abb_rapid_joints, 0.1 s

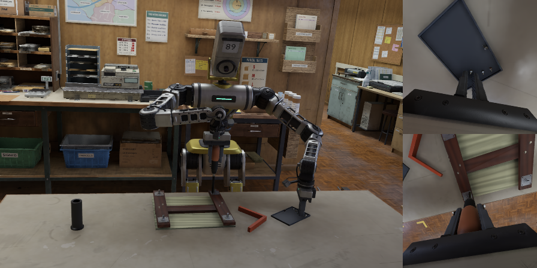R joints 77 29 -79 117 82 -99 86, 350 -68 957, -1 0 -100, 0 -100 0, 34. L joints 52 43 -67 75 -115 79 -77, 492 295 775, 0 0 -100, -97 26 0, 11. Torso joints 427. Base. Camera 1874 -374 1515, -95 15 -28, 14 99 6
T_ROB_R: MoveAbsJ [77.0,29.5,-79.3,117.2,82.2,-98.8,86.1], vmax, fine, tool0;
T_ROB_R: g_MoveTo 34.0;
T_ROB_L: MoveAbsJ [52.3,43.2,-67.0,74.8,-114.8,79.2,-76.5], vmax, fine, tool0;
T_ROB_L: g_MoveTo 11.0;
Set_torso [426.7];
Set_base [0.0,0.0,0.0];

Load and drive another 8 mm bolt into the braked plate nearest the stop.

T_ROB_R: MoveAbsJ [76.9,29.4,-79.2,117.1,82.1,-98.7,85.9], vmax, fine, tool0;
T_ROB_R: g_MoveTo 24.7;
T_ROB_L: MoveAbsJ [52.1,43.1,-67.1,74.5,-114.9,78.8,-76.6], vmax, fine, tool0;
